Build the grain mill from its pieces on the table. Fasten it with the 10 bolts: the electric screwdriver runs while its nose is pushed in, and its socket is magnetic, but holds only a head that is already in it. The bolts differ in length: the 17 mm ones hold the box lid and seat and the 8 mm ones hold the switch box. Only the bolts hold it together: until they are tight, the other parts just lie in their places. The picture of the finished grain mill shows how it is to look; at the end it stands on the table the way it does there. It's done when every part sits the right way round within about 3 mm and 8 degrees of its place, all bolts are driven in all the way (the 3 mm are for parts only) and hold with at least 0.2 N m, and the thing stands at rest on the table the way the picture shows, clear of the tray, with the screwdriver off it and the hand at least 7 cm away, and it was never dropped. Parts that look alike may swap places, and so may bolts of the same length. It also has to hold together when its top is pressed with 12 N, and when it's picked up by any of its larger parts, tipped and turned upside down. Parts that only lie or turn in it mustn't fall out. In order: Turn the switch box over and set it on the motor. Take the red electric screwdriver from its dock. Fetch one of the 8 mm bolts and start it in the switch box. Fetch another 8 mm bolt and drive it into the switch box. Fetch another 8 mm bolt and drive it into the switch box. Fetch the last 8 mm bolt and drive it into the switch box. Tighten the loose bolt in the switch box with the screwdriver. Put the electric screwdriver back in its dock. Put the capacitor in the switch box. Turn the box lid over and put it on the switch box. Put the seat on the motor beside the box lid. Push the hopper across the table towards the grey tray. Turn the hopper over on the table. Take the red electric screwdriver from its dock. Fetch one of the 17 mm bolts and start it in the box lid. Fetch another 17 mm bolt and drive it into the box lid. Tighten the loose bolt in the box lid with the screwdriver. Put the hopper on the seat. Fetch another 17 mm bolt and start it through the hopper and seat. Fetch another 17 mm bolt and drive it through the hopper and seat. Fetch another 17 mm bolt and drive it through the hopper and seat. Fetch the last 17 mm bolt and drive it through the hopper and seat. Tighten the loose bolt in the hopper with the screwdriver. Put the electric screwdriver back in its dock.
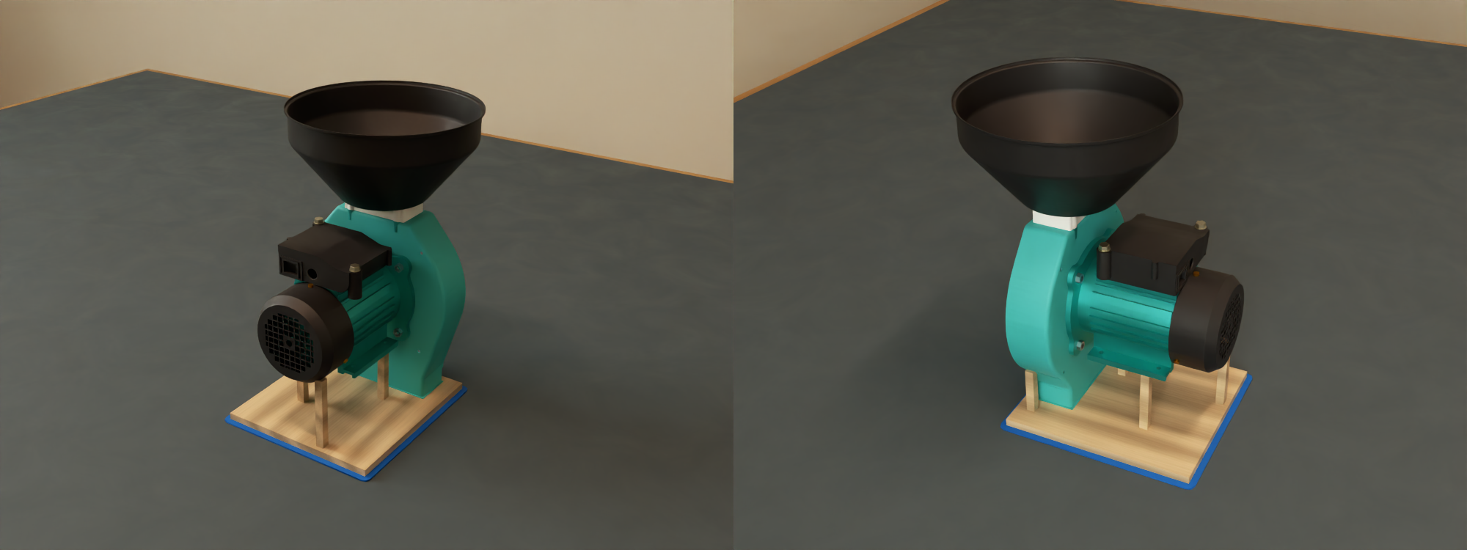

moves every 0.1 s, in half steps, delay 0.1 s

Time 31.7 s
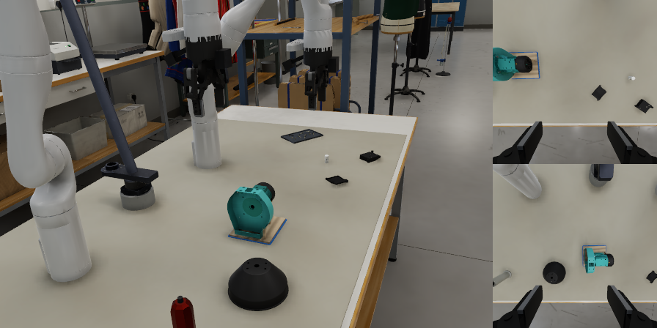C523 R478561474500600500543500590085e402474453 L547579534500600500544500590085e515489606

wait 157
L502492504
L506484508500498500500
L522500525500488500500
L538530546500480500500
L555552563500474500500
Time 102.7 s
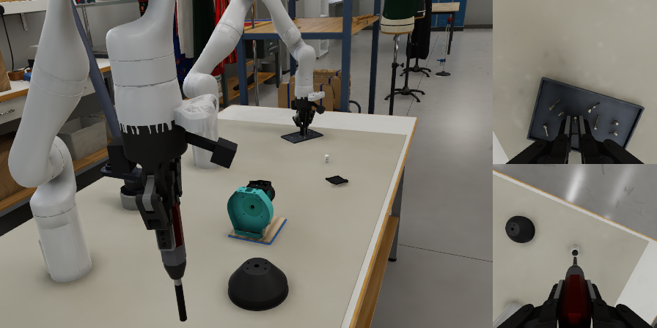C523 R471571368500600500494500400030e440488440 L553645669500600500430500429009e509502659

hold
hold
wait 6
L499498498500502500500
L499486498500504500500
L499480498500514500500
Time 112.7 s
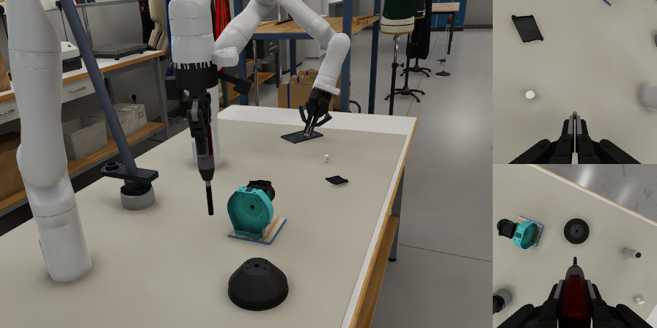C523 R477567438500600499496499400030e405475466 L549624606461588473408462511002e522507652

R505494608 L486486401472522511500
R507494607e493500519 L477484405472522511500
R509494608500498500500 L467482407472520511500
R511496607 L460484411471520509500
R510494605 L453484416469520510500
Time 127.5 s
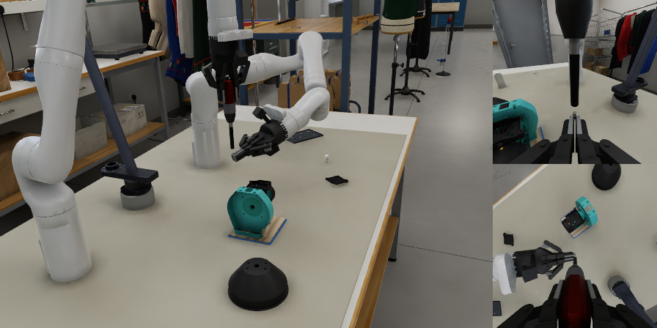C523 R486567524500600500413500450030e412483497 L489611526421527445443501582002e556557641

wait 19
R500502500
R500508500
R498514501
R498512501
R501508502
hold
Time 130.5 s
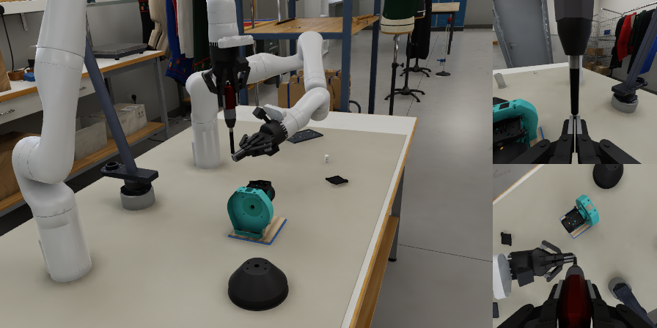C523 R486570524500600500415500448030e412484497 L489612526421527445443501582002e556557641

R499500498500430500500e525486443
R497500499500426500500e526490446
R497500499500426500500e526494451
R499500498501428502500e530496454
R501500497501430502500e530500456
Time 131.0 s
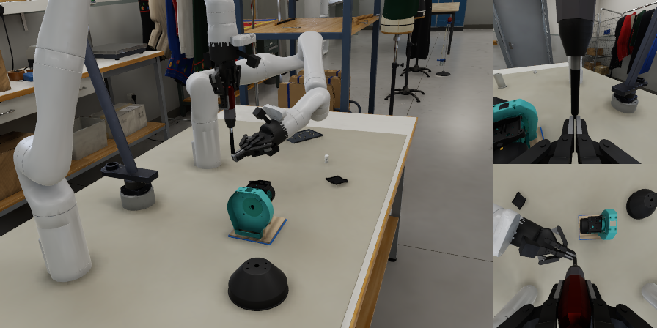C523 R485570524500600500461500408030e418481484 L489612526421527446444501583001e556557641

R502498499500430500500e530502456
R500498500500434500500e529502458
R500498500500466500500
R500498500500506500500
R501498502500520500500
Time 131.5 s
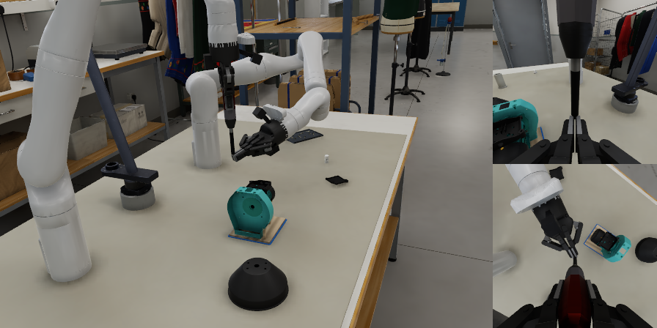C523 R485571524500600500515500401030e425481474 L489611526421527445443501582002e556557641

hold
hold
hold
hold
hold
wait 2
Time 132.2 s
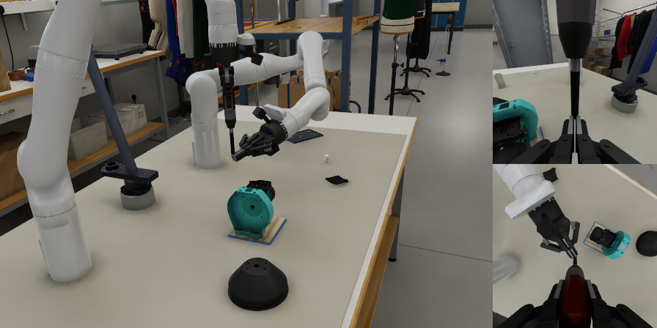C523 R485571524500600500507500400030e425481475 L489611526421527445443501582001e556557641

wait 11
L500500500500500500514
L500500500500500500508
hold
hold
hold
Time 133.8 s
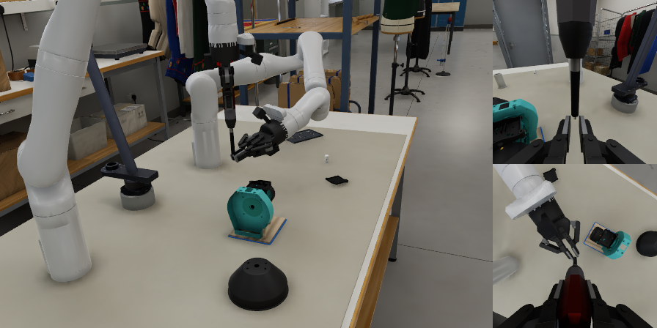C523 R486571524500600500507500400030e425481475 L489611526421527445444501583014e556557641

hold
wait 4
R500496500 L501500502
R500484500 L512496508
R503472497500502500500 L525492517
R512472479500510500500 L542490529502500499500
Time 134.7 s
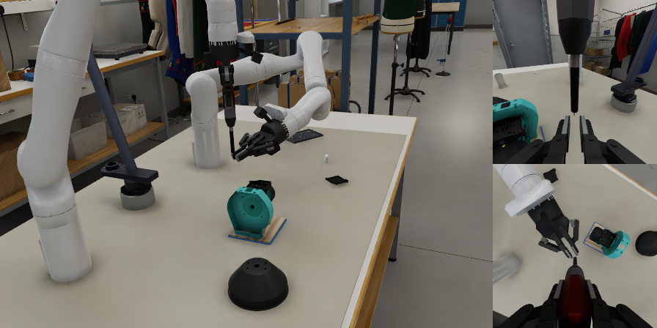C523 R486568524500600500506500400030e425481475 L492611528421527445443501582014e555557643

R526484455500520500500 L553492540505498498500
R541500431500530500500 L567502551513498494500
R546510418500536500500 L575512558522498490500
R551516409500540500500 L579514563526496488500
R552518411500540500500 L578514566527494488500
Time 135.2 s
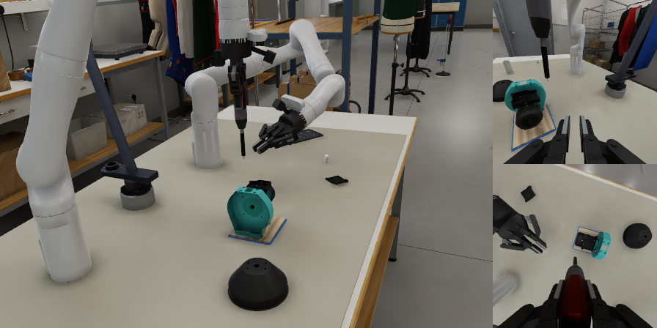C523 R494568509500600500483500402030e426481471 L507611540424538447441495581014e550548650

R544524423500536500500 L580518565527494486500
R536532440500528500500 L580520565527494486500
R522540466499516498500 L581522567527492486500
R509548485 L580522569527492486500
R500542500 L571520571527492486500
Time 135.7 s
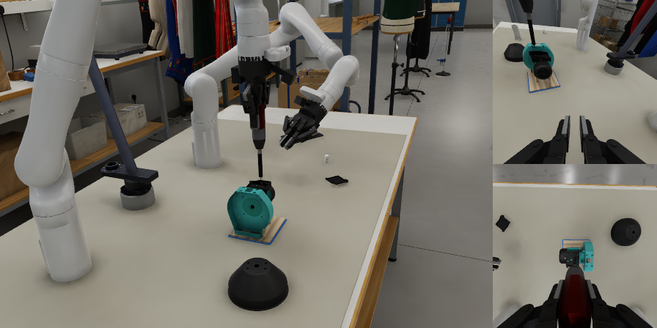C523 R504578493500600500459500409030e431483468 L530616560434560454434483573014e541531652

R498528501 L562520575527492486500
R498510501 L553520579526490484500
L546522582526488484500
L538520584523488483500
L531520587523490483500
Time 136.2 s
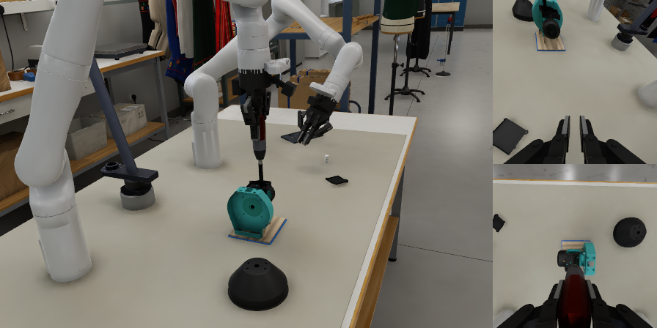C523 R504582493500600500459500409030e431483468 L543620578446576462425478563014e535522653

R500498500 L524520592523488483500
L519520595523488483496
L511520598523486483500
L507518598523486483500
L500518603520486482500
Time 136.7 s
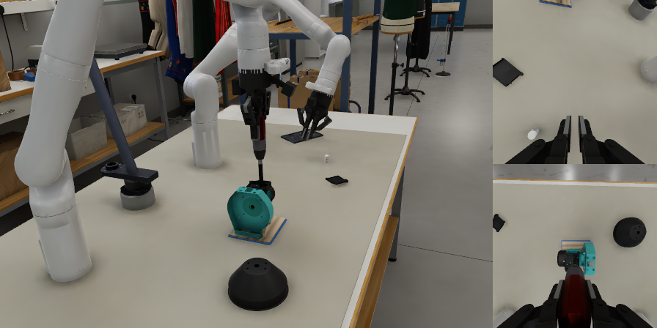C523 R504582493500600500459500409030e431483468 L548625603462589474415478549010e523512657

L496516603520486480500
L491516603520486480500
L492514600520486480500
L491516601520486480500
L491516601518484481500
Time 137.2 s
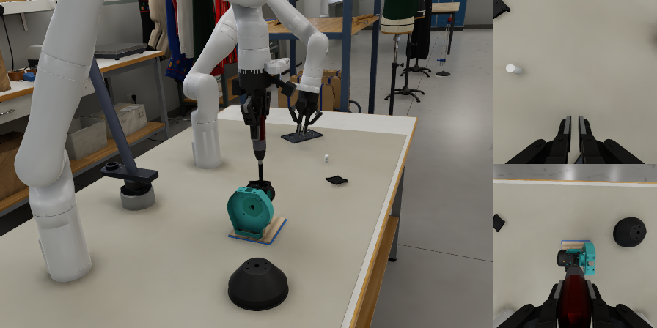C523 R504582493500600500459500409030e431483468 L546629630481597487407486534010e507501660

L491514601517484479500
L490512599517486479500
L492516580512488483500
L494524560509492487500
L498528534506496493500
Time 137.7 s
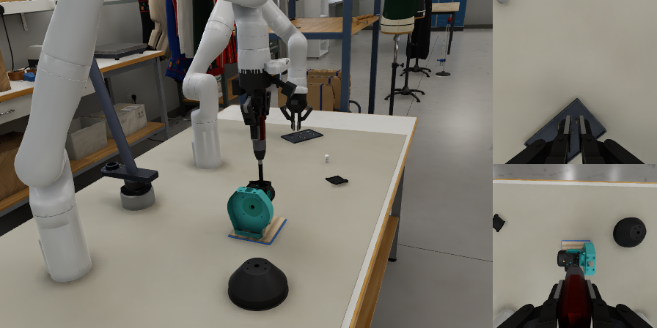C523 R504582493500600500459500409030e431483468 L544634654498600498402498521010e494495661

L499526512
L503516501
L500506500502500499500
hold
hold
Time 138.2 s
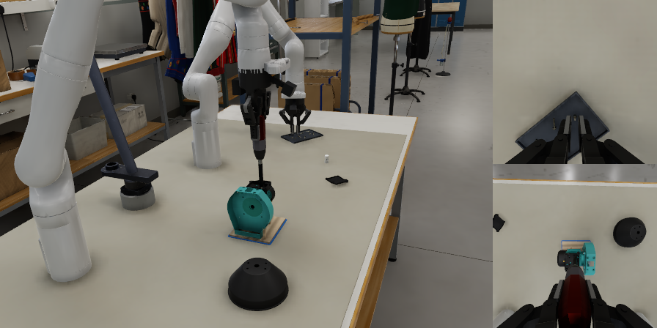C523 R504582493500600500459500409030e431483468 L543638657500600500402500520010e495497663

hold
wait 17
R499502503
R500504504
R499504503
R498502501
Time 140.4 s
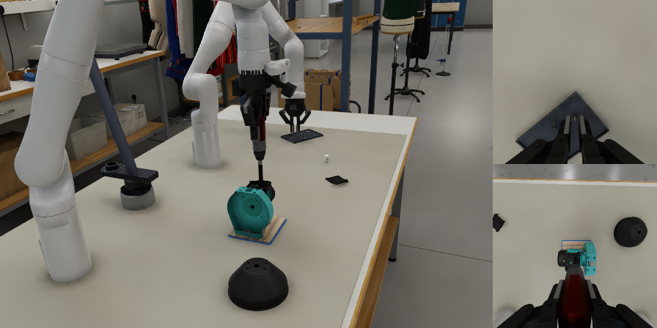C523 R504582494500600500459500409030e432483468 L543638657500600500402500520010e495497662

R500502500
hold
R503502501
R500504500
hold
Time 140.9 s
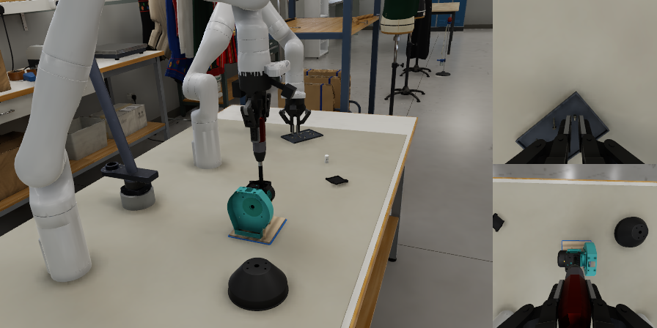C523 R504584494500600500459500409030e432483468 L543638657500600500402500520010e495497662

hold
hold
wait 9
R500500500
hold
R500500500
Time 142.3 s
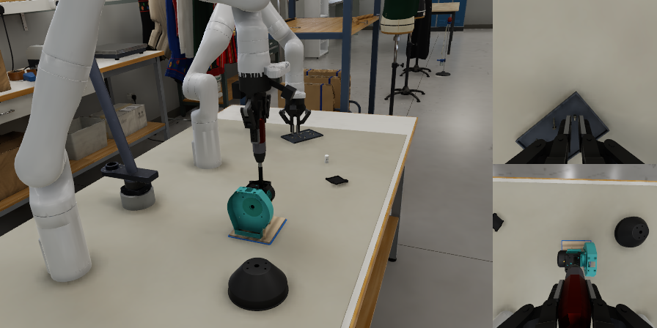C523 R503584494500600500459500409030e432483468 L543638657500600500402500520010e495497662

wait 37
R500500500 L500504500
R500504500 L501516502
L501526502
R500506500 L500526500
L499522498
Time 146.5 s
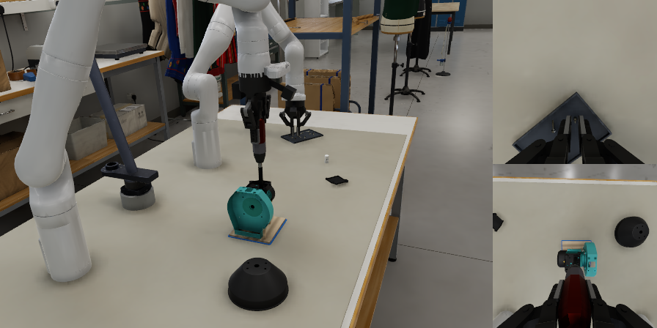C523 R503584494500600500459500409030e432483468 L544641658500600500402500520010e497498663

L500518500
L498514501
L500508500
hold
hold
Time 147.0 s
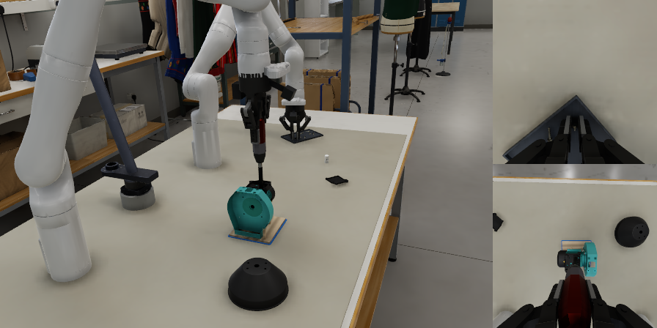C523 R503584494500600500459500409030e432483468 L543645658500600500402500520010e500500664

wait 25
L502504499500500500495
R500508500 L502504499500500500495
R500510500 L502504499500500500495
R500514500 L499504498500500500494
R500514500
hold
L500500500
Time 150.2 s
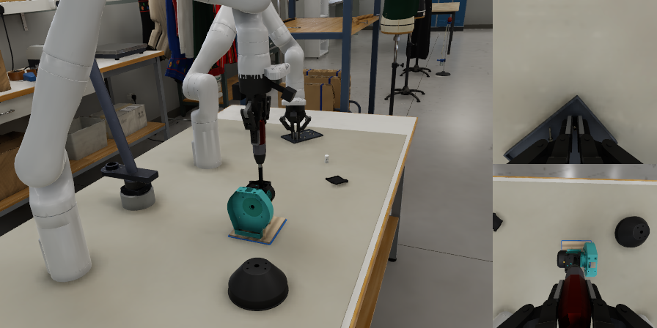C523 R503585494500600500459500409030e432483468 L544645658500600501402500520006e500500664

L500490500498498501500
L501482502500490500500
L502482504500472500500
R500508500 L500492500500456500500
R500500500 L503498501500446500500
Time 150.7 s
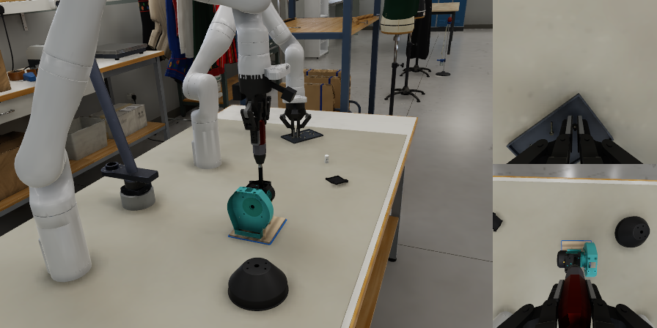C523 R504585494500600500459500409030e432483468 L544642658500600500401500510006e499499663

R500496500 L502500499500444500500e510494482
R500498500 L503500501500442500500
L504498500500442500500
L503498503500442500500
L503500501500442500500
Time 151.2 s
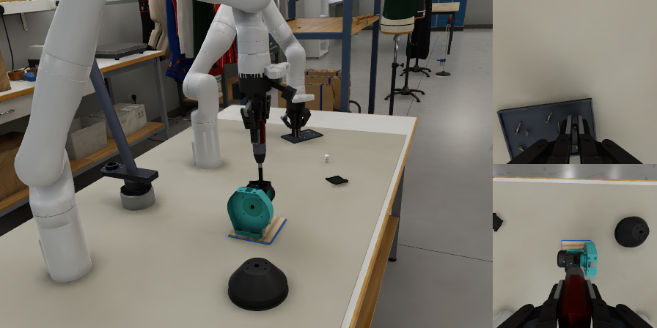C523 R504584494500600500459500409030e432483468 L543642658500600500409500460006e502497658

L503500501500442500500
L504500498502442499500
L504500500502442499500
L502502499500442500500
L503500503500442500500
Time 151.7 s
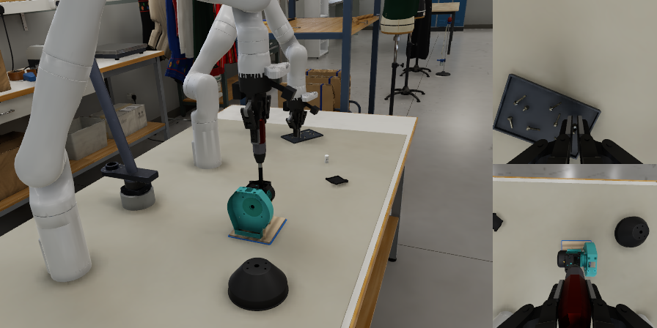C523 R504584494500600500459500409030e432483468 L544642657500600500443500418006e505495651

L504498500500442500500
L504498500500442500500
L503500501500442500500
L503500501500442500500
L503498501500442500500
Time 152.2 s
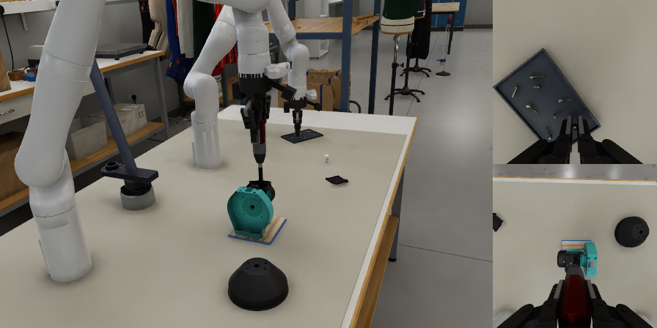C523 R504584494500600500459500409030e432483468 L544642657500600500493500400006e509494646

L503500501501442502500
L503502501501444502500
L504502498500448500500
L502502499500458500500
L502506499500474500500
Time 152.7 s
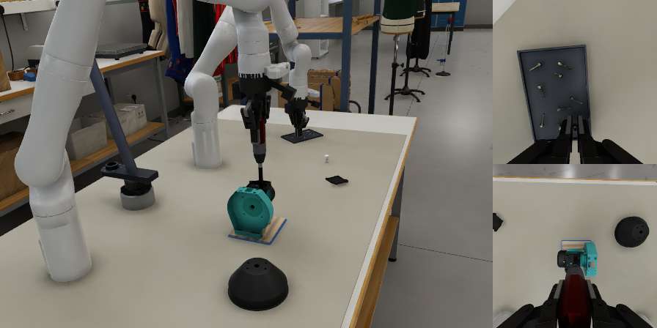C523 R504584494500600500459500409030e432483468 L545642656499600500544500410006e512494640

L500512500500488500500
L497516499
L497512499500498500514
L500506500500500500505
hold
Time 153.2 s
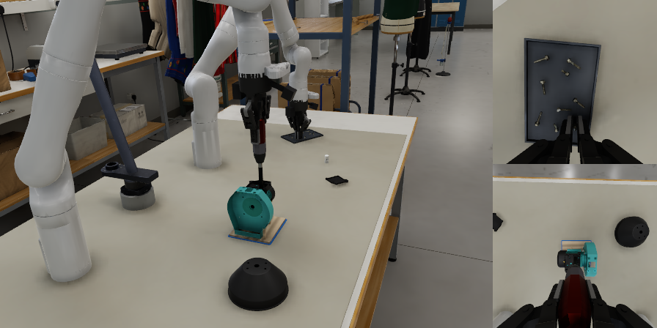C523 R504584494500600500459500409030e432483468 L545645656499600499555500417006e515496640

hold
hold
hold
hold
hold
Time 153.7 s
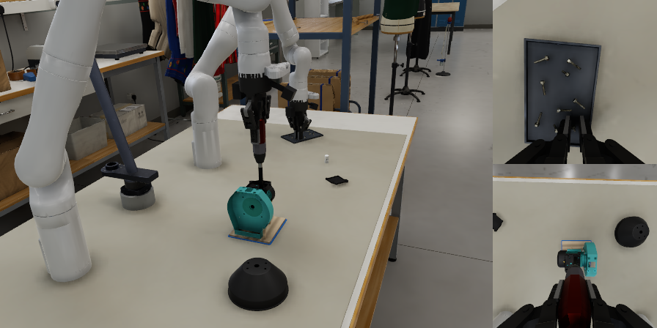C523 R504584494500600500459500409030e432483468 L545645656499600499555500417011e515496640

hold
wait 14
L497498499
L494496496
L488496492
L487498491
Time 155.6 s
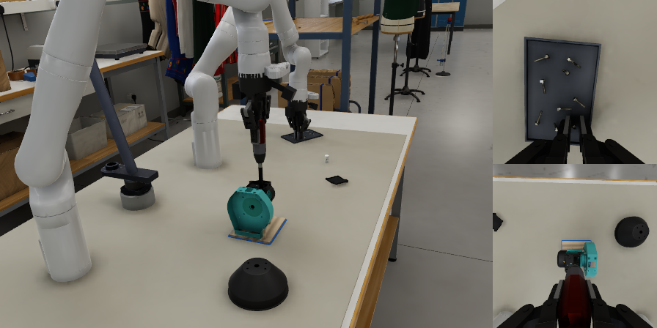C523 R504584494500600500459500409030e432483468 L545645656499600499555500417011e515495640

L484500490
L484502490500500500497
L490504493
L497504497
L500504500500500500505
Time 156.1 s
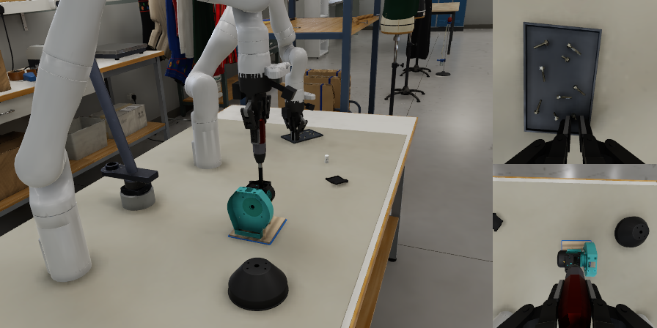C523 R504584494500600500459500409030e432483468 L541645654500600500555500417011e513494639

hold
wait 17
L498504501500500500495
hold
hold
hold
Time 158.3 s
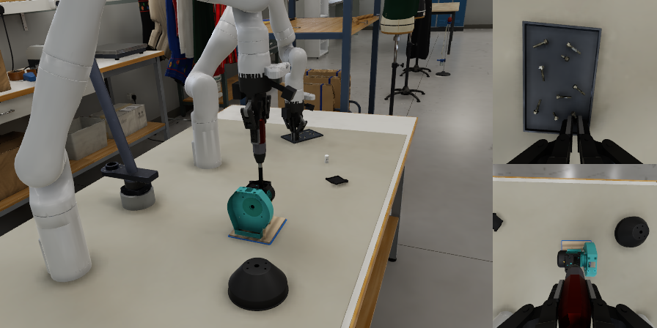C523 R504584494500600500459500409030e432483468 L541645653500600500555500417001e513494639

L500498500
hold
L500502500
hold
R500498500 L500500500
hold
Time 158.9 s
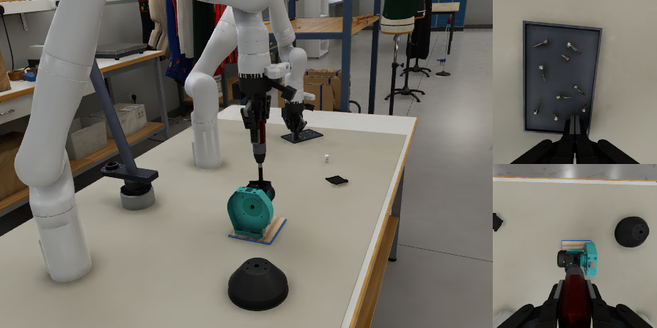C523 R504584494500600500459500409030e432483468 L541645653500600500555500417000e513494639

hold
hold
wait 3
L500494500500500500509
L499482498
L500470500
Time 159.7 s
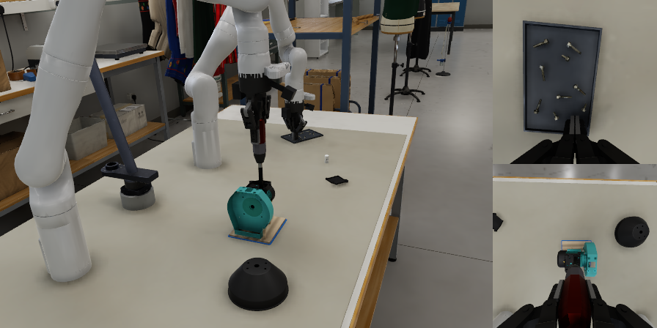C523 R504584494500600500459500409030e432483468 L541645653500600500555500417000e513494639

L500468500
L500474500
L500486500
hold
L500500500
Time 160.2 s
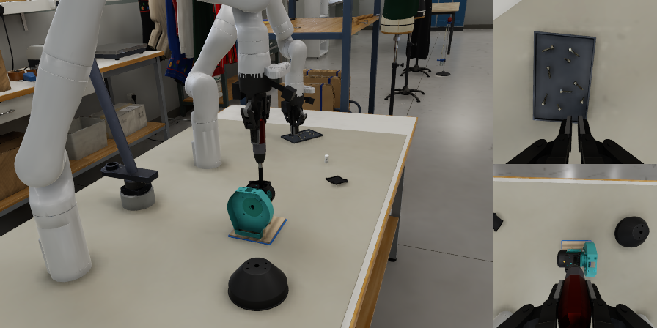C523 R504584494500600500459500409030e432483468 L541638653500600500555500417008e508490636

hold
hold
hold
hold
hold
hold
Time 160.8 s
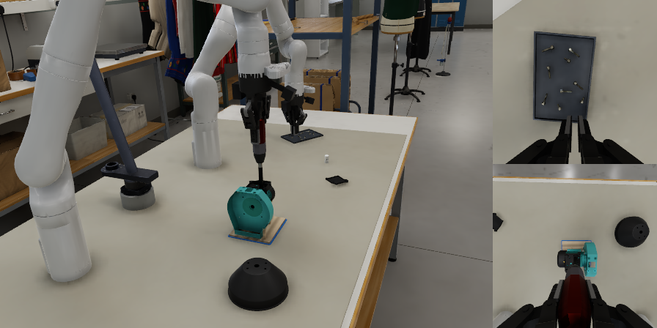C523 R504584494500600500459500409030e432483468 L541638653500600500555500417008e508490636

hold
hold
hold
hold
hold
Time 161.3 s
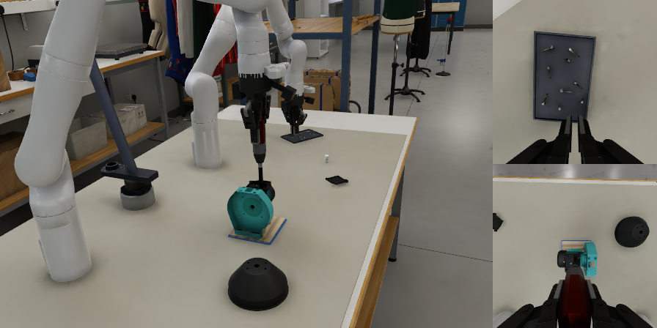C523 R504584494500600500459500409030e432483468 L541638653500600500555500417008e508490636

hold
hold
hold
hold
hold
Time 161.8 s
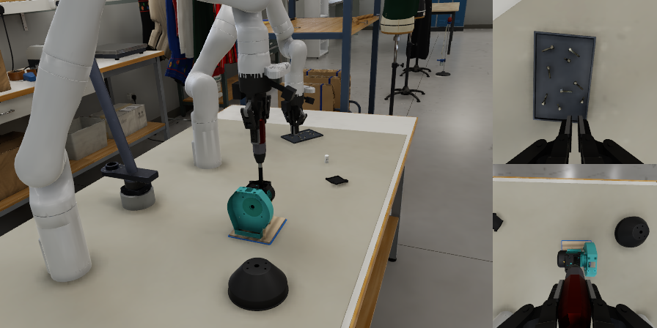C523 R504584494500600500459500409030e432483468 L541638653500600500555500417008e508490636

hold
hold
hold
hold
hold
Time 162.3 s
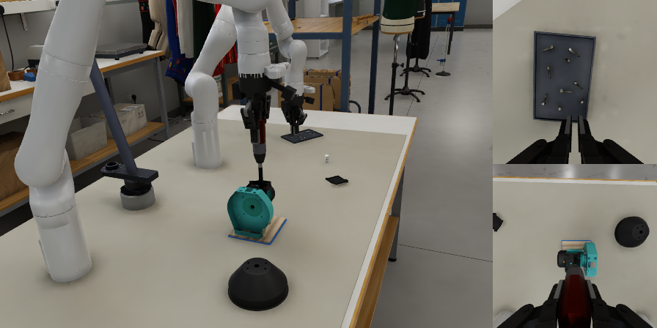C523 R504584494500600500459500409030e432483468 L541638653500600500555500417008e508490636

hold
hold
hold
hold
hold
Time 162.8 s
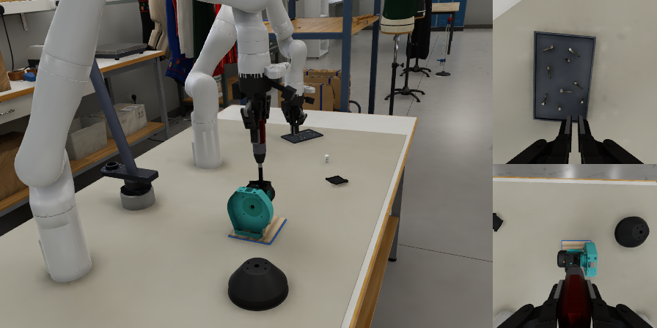C523 R504584494500600500459500409030e432483468 L541638653500600500555500417008e508490636

hold
hold
hold
hold
hold
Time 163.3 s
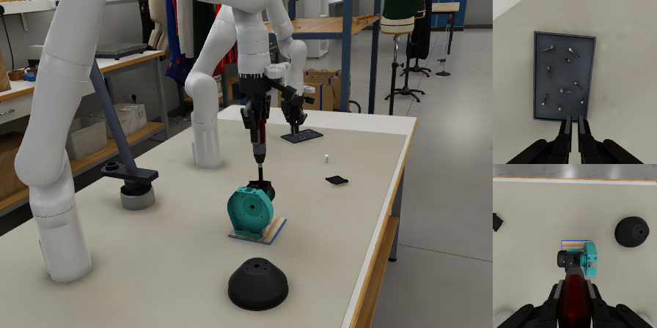C523 R504584494500600500459500409030e432483468 L541638653500600500555500417008e508490636

hold
hold
L500490500500502500500
L499478503500506500500
L501476506500524500500
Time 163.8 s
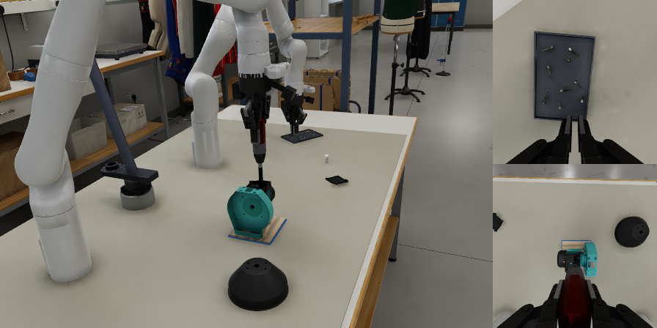C523 R504584494500600500459500409030e432483468 L541637653500600500554500416008e508490636

L500486504500544500500
L500496504500556500500
L500498504500560500500
L498500505500560500500
L498500505500560500500
